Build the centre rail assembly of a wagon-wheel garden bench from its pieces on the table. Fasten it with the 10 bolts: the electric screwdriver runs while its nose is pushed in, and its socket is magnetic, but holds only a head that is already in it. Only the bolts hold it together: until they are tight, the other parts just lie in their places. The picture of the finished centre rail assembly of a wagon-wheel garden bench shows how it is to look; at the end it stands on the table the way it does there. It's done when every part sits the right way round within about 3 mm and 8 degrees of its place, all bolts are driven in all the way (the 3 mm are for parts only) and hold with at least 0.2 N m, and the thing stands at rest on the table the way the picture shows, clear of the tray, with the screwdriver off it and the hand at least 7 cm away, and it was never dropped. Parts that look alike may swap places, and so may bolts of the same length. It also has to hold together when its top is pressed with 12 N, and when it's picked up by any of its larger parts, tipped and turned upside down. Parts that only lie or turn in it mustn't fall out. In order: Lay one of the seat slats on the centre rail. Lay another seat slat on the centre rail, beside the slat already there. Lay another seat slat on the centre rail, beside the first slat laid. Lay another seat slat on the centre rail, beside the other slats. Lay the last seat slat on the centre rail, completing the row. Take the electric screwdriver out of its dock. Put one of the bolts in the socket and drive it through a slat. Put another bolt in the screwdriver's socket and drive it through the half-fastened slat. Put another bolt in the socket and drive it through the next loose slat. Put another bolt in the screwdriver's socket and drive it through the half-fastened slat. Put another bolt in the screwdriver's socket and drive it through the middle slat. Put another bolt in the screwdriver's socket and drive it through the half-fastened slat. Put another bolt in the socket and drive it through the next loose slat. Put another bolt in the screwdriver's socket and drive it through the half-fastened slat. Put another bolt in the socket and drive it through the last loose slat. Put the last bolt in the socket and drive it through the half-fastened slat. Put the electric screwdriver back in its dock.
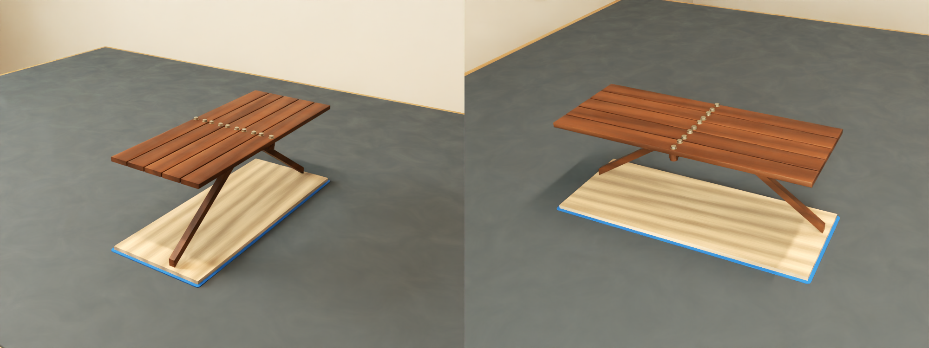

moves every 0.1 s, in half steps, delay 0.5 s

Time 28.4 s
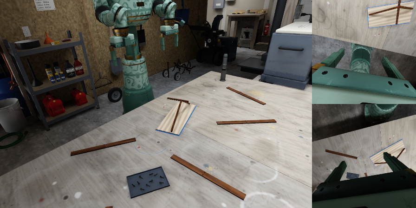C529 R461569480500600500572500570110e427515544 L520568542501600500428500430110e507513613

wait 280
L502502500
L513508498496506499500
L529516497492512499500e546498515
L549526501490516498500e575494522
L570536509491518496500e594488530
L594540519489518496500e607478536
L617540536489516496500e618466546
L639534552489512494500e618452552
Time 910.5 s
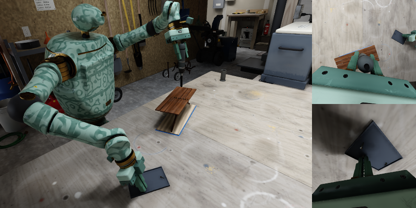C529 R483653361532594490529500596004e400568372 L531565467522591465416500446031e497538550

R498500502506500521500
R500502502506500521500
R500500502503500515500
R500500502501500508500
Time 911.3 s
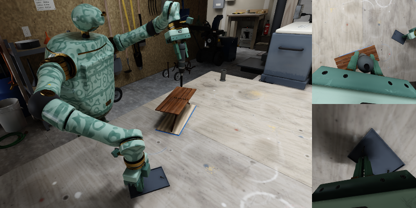C529 R480654362502600500529500596004e413569376 L531565467522591465416500446031e497538550

hold
hold
hold
R500500502
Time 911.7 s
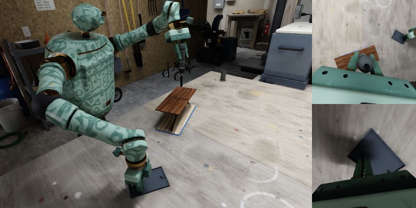C529 R480654362500600500529500596004e415569377 L531565467522591465416500446031e497538550

R500504500
R498504500
R498498500
hold
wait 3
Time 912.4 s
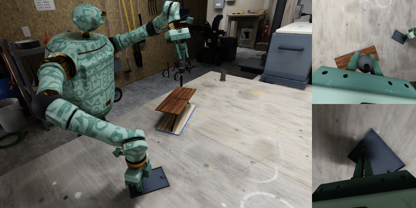C529 R480654362500600500529500596004e415569377 L531565467522591465416500446031e497538550

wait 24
R500498502500500500495
hold
hold
R498498500
hold
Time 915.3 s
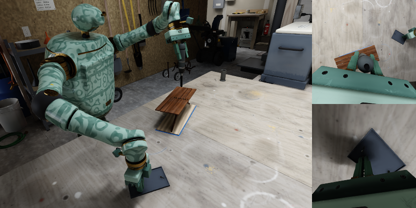C529 R480654362500600500529500596004e415569377 L531565467522591465416500446031e497538550

hold
hold
hold
hold
hold
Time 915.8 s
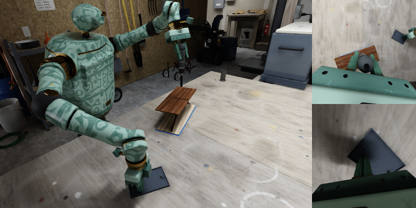C529 R480654362500600500529500596001e415569377 L531565467522591465416500446031e497538550

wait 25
R500490500
R500474502500498500500
R501458508498490498500
R507448520495476495500
R512454535489460492500
R518468548485446491500
R523478553484438489500
R526480558484434487500
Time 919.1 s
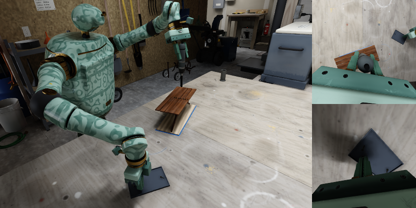C529 R480651362500600500528500596001e414568376 L531565467522591465416500446031e497538550

R526478558482434487500e494492499
R526478556480434486500
R526478556480436486500
R526478560480436486500
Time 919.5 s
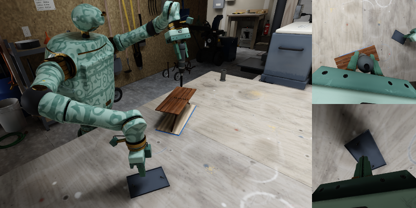C529 R483642370507599492496508600001e410564375 L531565467522591465416500446031e497538550

R527476562481436484500
R523478561479436484500
R521478561477436482500
R521476561477436482500e500498500
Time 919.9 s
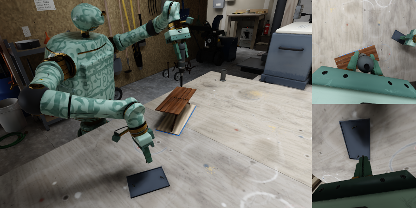C529 R489638382523596486451524584001e409563375 L531565467522591465416500446031e497538550

R523476561475438481500
R523474561475440481500
R523474561473440479500
R523472563472440477500
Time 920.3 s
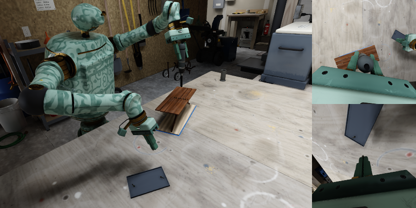C529 R494634395540591486423542548001e409563374 L531565467522591465416500446031e497538550

R523474563472442475500
R523478563470444474500
R525480564471444472500e515506505
R525478566469446470500
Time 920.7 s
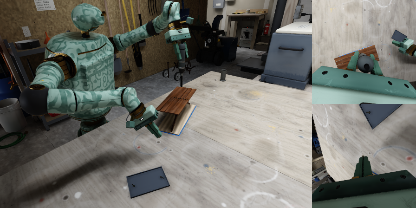C529 R500629408557582492418557501001e409563375 L531565467522591465416500446031e497538550

R525476566467448468500
R523474565468450466500
R523472565466452463500
R523472565466452461500
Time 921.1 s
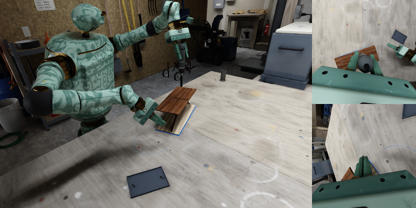C529 R505624421572569503439565455001e411565375 L531565467522591465416500446031e497538550

R521472563466454461500
R519472561465458459500
R521472563466460455500
R523474565466460453500
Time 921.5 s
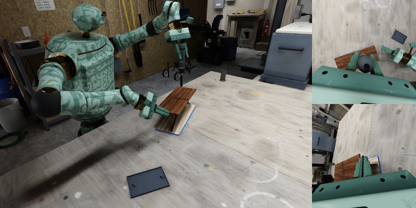C529 R510619435583553518478560423001e415567377 L531565467522591465416500446031e497538550

R525478564467466457500
R530480558472472464500
R535484553481480472500
R542490548489486482500
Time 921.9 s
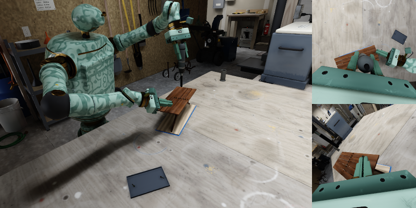C529 R515613449587535534521537409001e420571379 L531565467522591465416500446031e497538550

R541494540494492491500
R535496529
R523496517
hold
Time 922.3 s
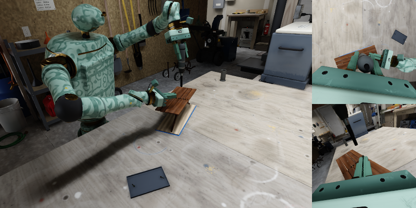C529 R522609462585520549549506413001e427577383 L531565467522591465416500446031e497538550

hold
R498498500
hold
hold
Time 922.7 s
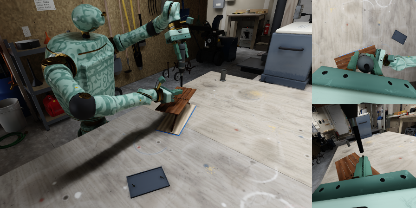C529 R530608469583516553553499416001e435579390 L531565467522591465416500446031e497538550

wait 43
L500502502
L503506505
L503508505
L500506502
L498504502
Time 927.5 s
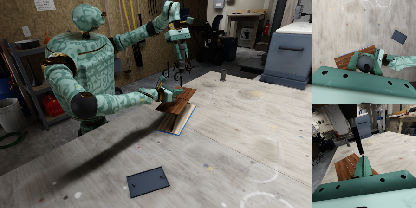C529 R531608470584516552553500415001e436579391 L531565467522591465416500446031e497538550

L498502502
L498502502
L498500500
L500500498
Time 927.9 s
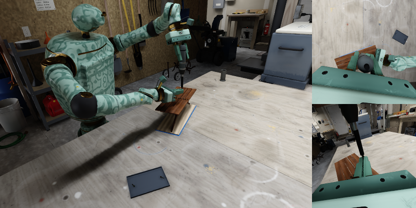C529 R531608470584516552553500415001e436579391 L532567467522591465416500446031e498539551

hold
L500500502
R498494502500500498500 L497498508
L493498503
